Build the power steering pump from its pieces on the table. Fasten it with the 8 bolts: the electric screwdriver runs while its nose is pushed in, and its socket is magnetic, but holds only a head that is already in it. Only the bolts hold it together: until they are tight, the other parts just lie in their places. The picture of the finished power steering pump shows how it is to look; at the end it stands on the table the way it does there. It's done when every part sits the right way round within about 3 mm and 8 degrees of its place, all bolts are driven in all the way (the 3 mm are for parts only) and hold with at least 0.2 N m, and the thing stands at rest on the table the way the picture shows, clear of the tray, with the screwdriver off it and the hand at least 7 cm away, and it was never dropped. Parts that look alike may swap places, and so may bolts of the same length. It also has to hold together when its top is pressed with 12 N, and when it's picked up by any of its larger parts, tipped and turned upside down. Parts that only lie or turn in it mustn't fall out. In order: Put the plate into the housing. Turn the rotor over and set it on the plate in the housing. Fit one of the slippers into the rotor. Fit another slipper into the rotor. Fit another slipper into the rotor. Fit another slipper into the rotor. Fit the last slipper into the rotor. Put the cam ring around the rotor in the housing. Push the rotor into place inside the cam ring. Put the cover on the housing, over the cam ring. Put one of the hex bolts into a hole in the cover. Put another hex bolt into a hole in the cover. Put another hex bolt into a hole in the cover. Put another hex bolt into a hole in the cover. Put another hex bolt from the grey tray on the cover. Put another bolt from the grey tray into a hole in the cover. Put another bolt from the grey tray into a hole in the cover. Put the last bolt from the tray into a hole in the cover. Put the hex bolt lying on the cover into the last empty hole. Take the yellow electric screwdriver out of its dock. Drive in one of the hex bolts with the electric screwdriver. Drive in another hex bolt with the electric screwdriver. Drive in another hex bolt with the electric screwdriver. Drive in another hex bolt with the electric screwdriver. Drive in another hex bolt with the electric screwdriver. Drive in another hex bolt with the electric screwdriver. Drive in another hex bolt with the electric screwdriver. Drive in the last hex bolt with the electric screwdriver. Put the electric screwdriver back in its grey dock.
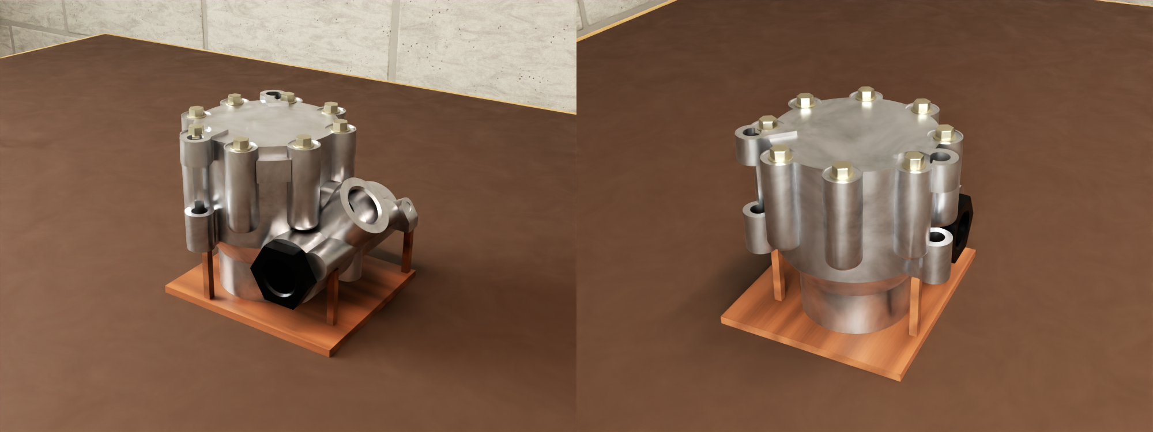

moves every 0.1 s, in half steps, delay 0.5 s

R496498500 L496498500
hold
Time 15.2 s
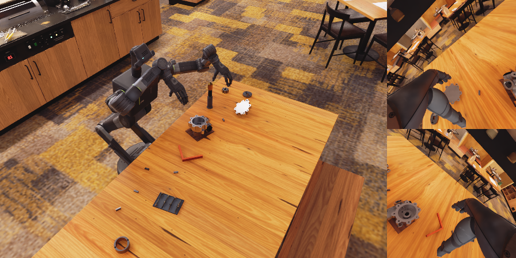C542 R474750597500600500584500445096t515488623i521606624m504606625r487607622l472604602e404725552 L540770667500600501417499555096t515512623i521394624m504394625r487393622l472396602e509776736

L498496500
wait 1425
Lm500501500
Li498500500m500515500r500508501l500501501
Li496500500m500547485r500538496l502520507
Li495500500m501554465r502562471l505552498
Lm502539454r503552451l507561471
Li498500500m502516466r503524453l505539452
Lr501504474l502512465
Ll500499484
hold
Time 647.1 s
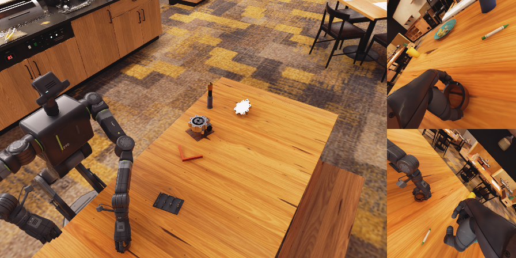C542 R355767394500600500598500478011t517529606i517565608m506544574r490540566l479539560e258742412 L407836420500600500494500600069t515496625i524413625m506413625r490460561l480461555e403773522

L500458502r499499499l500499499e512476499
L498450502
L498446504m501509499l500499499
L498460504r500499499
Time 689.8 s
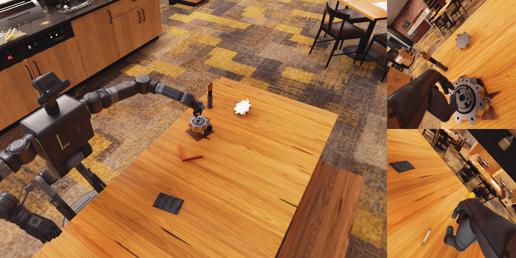C542 R355767394500600500598500478011t517529606i517565608m506544574r490540566l479539560e258742412 L502802620496600505444502417000t520457593i516443627m505452590r490460566l478461559e417748631

hold
Li500499500
hold
Li500498501
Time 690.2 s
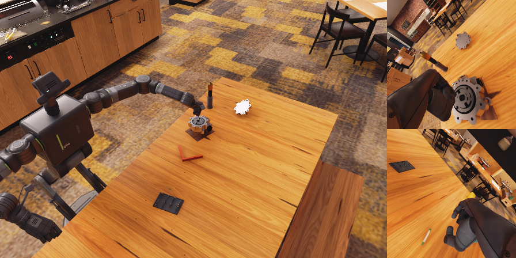C542 R355767394500600500598500478011t517529606i517565608m506544574r490540566l479539560e258742412 L502802620496600505444502417000t521456581i517452625m506457574r490460566l478461559e417748631

hold
hold
hold
hold
hold
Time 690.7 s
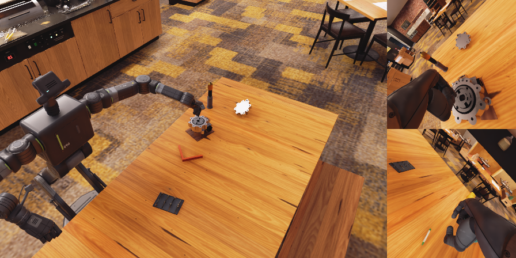C542 R355767394500600500598500478011t517529606i517565608m506544574r490540566l479539560e258742412 L502802620496600505444502417000t521456581i518454624m506457574r490460566l478461559e417748631

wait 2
L498494500
L498478500
L500462500
L498468498504500492500
L496492498511500484500
L494524498515500477500e487500515
L494544498517500473500
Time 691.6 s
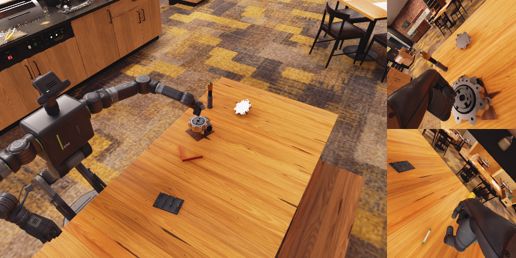C542 R355767394500600500598500478011t517529606i517565608m506544574r490540566l479539560e258742412 L502801620496600505444502417000t521456581i518452625m506457574r490460566l478461559e417748631

L494550496515500473500
L494546494515500477500
L496536494511500480500
L498526494509500484500
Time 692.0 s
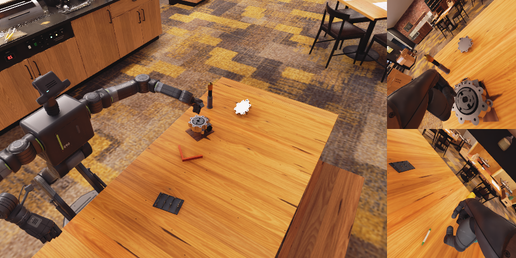C542 R355767394500600500598500478011t517529606i517565608m506544574r490540566l479539560e258742412 L501797620503600509444509417000t521456581i518452625m506457574r490460566l478461559e416747633

L498514498
hold
hold
hold
